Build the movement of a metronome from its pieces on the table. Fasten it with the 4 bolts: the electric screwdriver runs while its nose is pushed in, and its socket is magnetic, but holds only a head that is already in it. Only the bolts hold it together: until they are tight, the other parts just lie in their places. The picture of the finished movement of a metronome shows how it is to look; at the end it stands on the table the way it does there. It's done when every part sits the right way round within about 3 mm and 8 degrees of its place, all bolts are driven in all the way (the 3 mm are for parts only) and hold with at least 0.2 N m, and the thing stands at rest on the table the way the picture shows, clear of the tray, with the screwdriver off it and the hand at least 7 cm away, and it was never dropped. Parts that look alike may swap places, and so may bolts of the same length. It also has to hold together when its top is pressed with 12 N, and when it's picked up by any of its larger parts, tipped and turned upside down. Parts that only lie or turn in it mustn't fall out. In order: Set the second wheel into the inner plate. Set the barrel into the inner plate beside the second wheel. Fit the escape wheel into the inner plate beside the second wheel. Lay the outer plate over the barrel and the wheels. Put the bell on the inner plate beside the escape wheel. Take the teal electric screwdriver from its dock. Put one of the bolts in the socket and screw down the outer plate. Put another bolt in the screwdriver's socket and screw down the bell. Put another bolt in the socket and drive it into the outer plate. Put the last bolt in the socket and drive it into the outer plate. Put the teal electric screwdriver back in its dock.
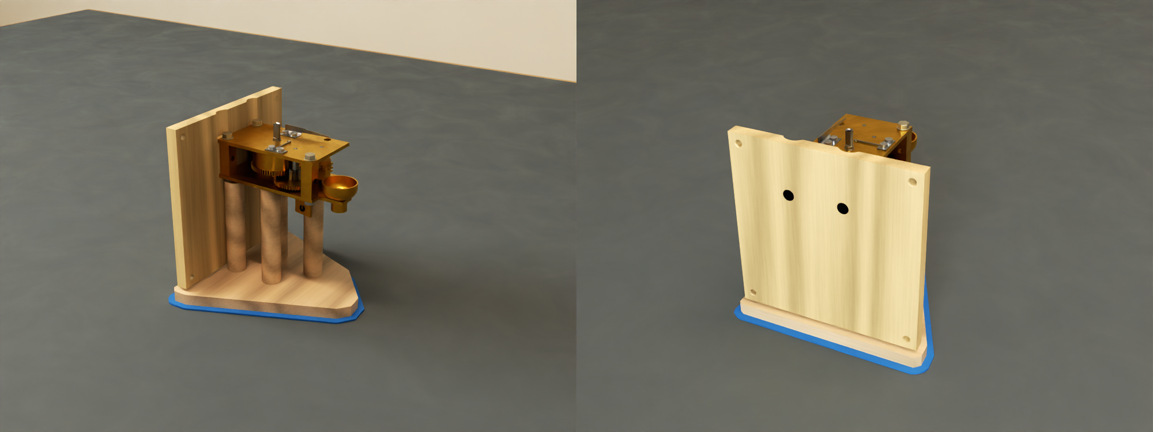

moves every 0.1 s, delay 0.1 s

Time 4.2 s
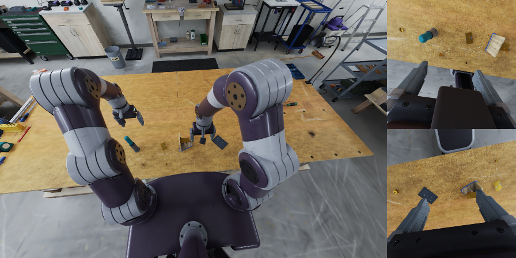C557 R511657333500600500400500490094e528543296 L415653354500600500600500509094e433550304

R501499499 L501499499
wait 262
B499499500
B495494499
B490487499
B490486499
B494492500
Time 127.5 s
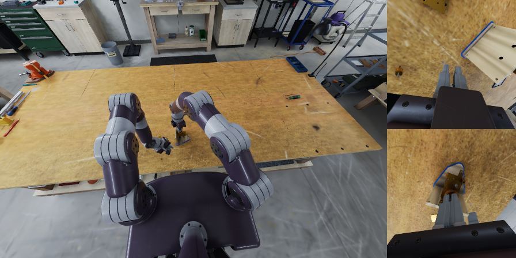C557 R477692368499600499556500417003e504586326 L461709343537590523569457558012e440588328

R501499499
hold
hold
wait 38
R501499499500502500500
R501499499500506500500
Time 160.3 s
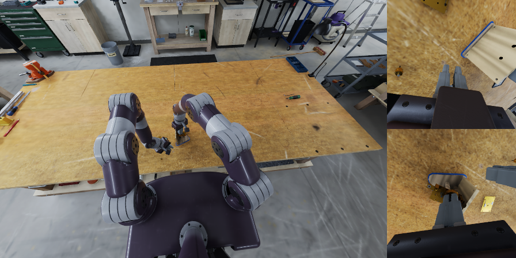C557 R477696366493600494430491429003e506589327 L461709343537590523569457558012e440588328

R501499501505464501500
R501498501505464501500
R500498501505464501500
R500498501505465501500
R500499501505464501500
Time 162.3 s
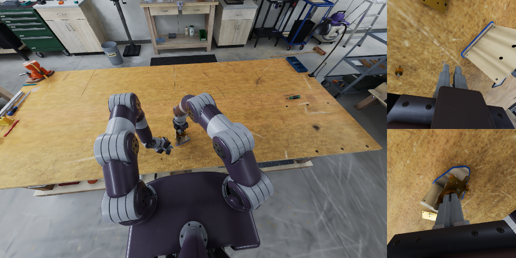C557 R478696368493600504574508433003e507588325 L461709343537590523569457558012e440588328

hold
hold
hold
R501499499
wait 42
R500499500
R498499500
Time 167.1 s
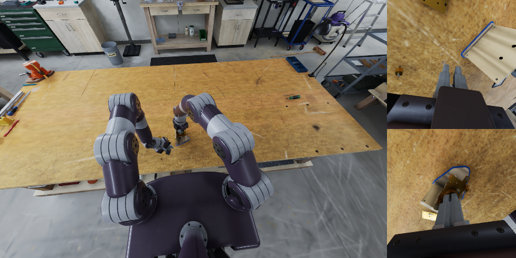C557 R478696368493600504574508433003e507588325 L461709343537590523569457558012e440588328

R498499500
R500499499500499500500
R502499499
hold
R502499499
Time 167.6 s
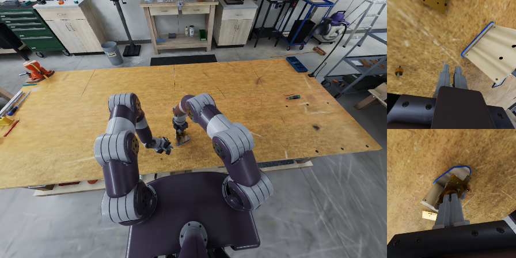C557 R477696368493600504575508434003e506588325 L461709343537590523569457558012e440588328

R502499499
hold
hold
R501499499
hold
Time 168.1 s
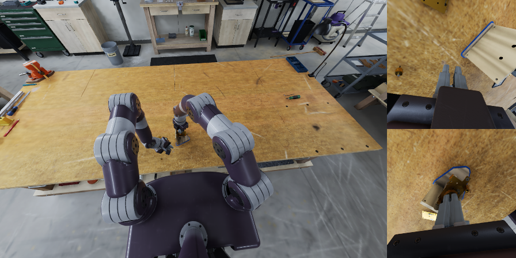C557 R478696368493600504575508434003e507588325 L461709343537590523569457558012e440588328

hold
hold
hold
hold
hold
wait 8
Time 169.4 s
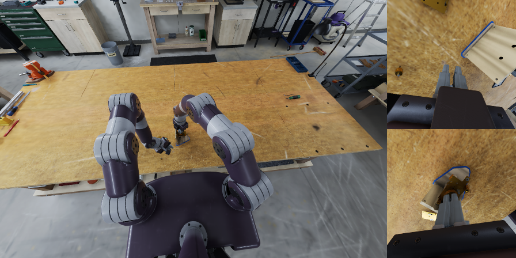C557 R478696368493600504575508434003e507588325 L461709343537590523569457558012e440588328

hold
hold
hold
hold
hold
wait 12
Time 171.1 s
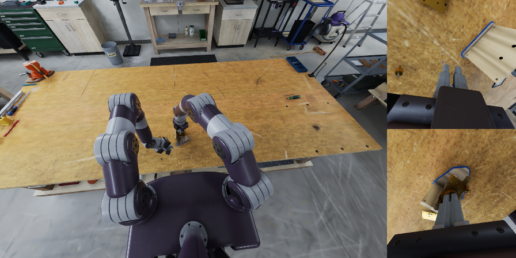C557 R478696368493600504575508434003e507588325 L461709343537590523569457558012e440588328

hold
hold
hold
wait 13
R499498499
R498498499501501500500
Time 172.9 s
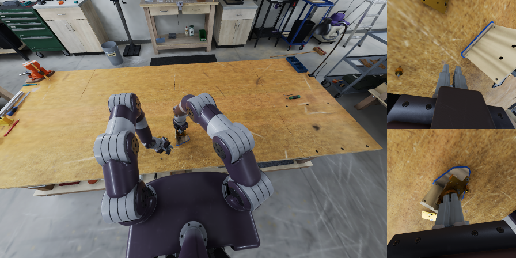C557 R478696368493600504575508434003e507588325 L461709343537590523569457558012e440588328

R499499501501511500500
R501499503500525500500
R503499505500534500500
R504499504500535500500
R503499502500524500500
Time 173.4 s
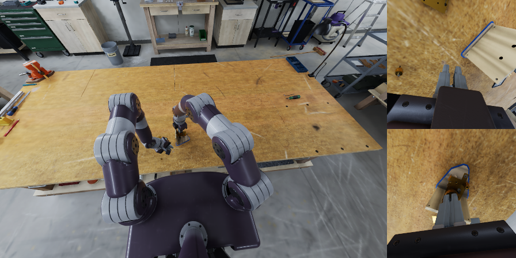C557 R478696370494600506552508415003e506588325 L461709343537590523569457558012e440588328

R502499499500510500500
R502500498
R502500498
R502500499
hold
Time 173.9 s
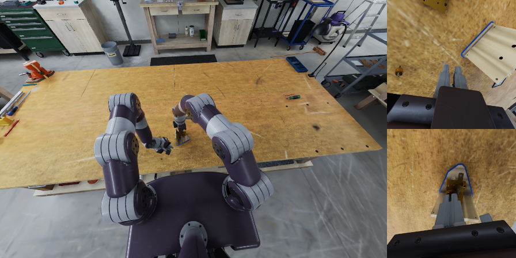C557 R478696370496600507532508406003e506588325 L461709343537590523569457558012e440588328

hold
hold
hold
hold
hold
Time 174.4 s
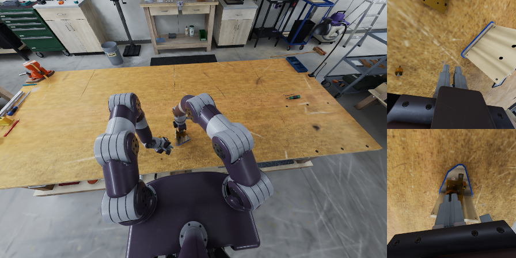C557 R479696370496600507532508406003e506588325 L461709343537590523569457558012e440588328

hold
hold
hold
hold
hold
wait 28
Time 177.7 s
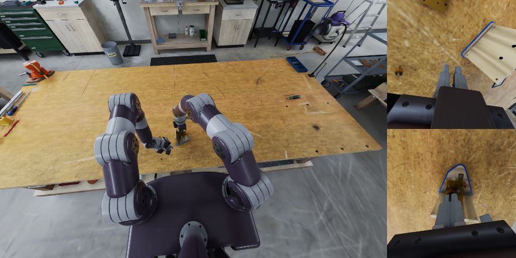C557 R479696370496600507532508406003e506588325 L461709343537590523569457558012e440588328

hold
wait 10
R501499499499500499500
R501499498499500498500
hold
hold
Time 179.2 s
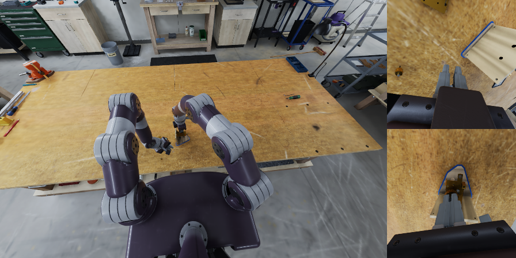C557 R479697370497600506532506406003e506589325 L461710343537590523569457558012e440588328

R501498500
hold
hold
hold
hold
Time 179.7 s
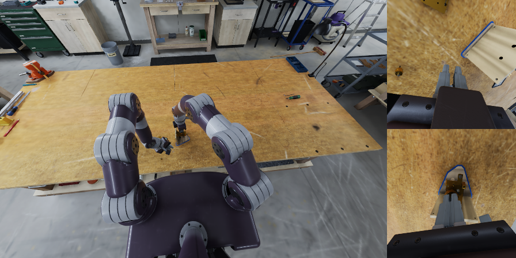C557 R479696370498600506532507406003e506589325 L461709343537590523569457558012e440588328

hold
hold
hold
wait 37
R500499500
R498498501501499501500
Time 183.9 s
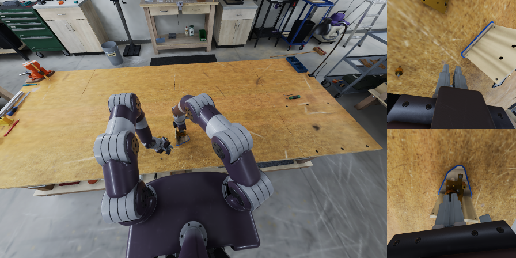C557 R479696370498600506532507406003e506589325 L461709343537590523569457558012e440588328

R498498501501499502500
R500498500
R502499498
R503499497
hold
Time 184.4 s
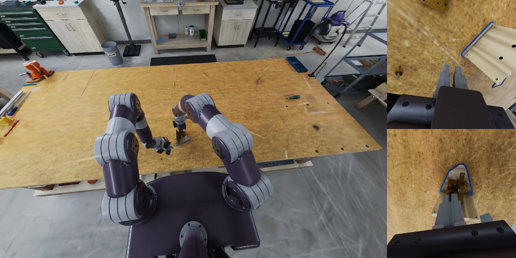C557 R478696370496600507533508406003e506588325 L461709343537590523569457558012e440588328

R502500498
R501500498
hold
hold
hold
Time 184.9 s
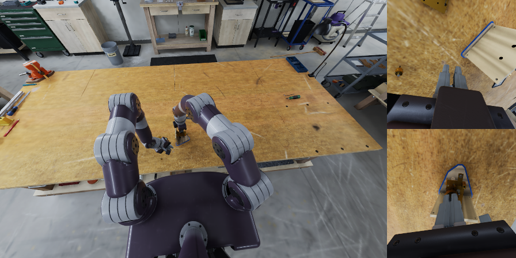C557 R479696370496600507533508406003e506588325 L461709343537590523569457558012e440588328

hold
hold
hold
hold
hold
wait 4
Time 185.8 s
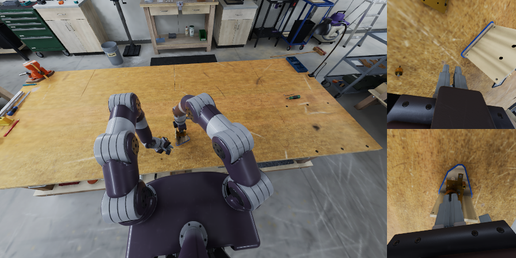C557 R479696370496600507533508406003e506588325 L461709343537590523569457558012e440588328

hold
hold
hold
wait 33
R500499500
R499499501501500500500
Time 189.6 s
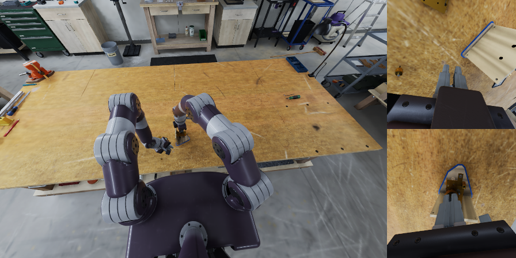C557 R479696370496600507533508406003e506588325 L461709343537590523569457558012e440588328

hold
R501499499
R502498497
R503498497
hold
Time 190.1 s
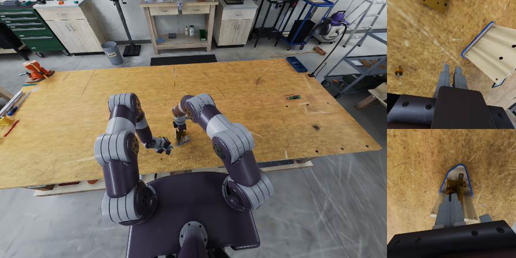C557 R479696370496600508533509406003e506588325 L461710343537590523569457558012e440588328

hold
R501499499
hold
hold
hold
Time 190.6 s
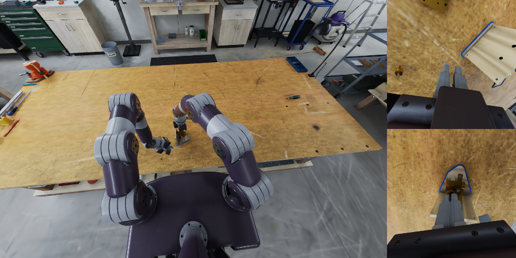C557 R479696370496600508533509406003e506588325 L461710343537590523569457558012e440588328

hold
hold
hold
hold
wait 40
R500499500
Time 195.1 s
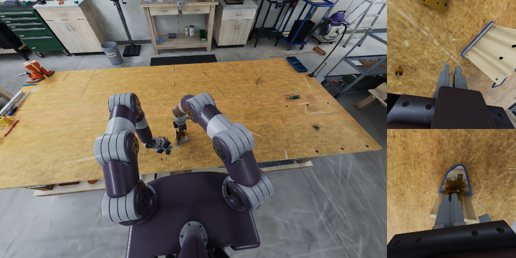C557 R479696370496600508533509406003e506588325 L461709343537590523569457558012e440588328

R498499502
R498500501
R501501499
R503500498
R503498498
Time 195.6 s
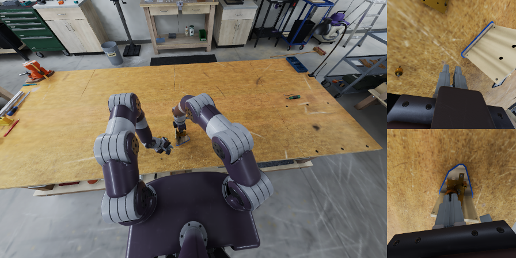C557 R479697370496600508533509406003e506588325 L461710343537590523569457558012e440588328

R502498498
hold
hold
hold
hold
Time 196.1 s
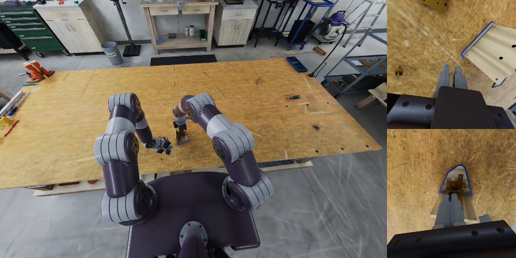C557 R479696370496600508533508406003e506588325 L461709343537590523569457558012e440588328

hold
hold
hold
hold
hold
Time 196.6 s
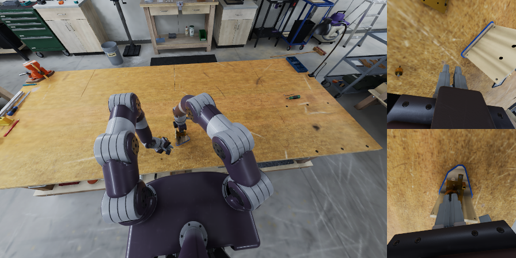C557 R479696370496600508533509406003e506588325 L461709343537590523569457558012e440588328

hold
hold
hold
hold
hold
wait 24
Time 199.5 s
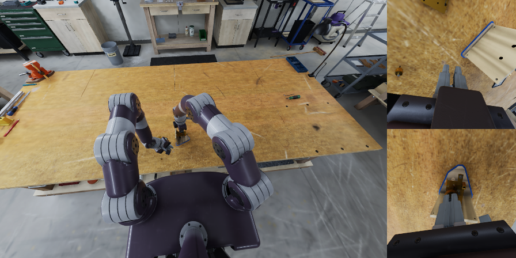C557 R479696370496600508533509406003e506588325 L461709343537590523569457558012e440588328

hold
hold
hold
hold
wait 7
R501498499500499500500
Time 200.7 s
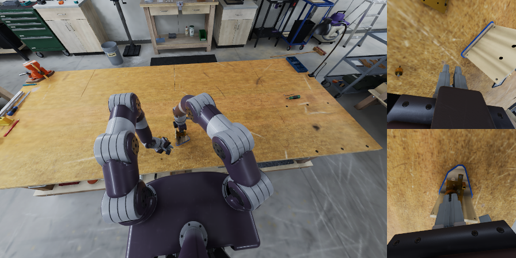C557 R479696370496600508533509406003e506588325 L461709343537590523569457558012e440588328

R499498500
R498499501500499500500
R499500500500499500500
R502500498
hold
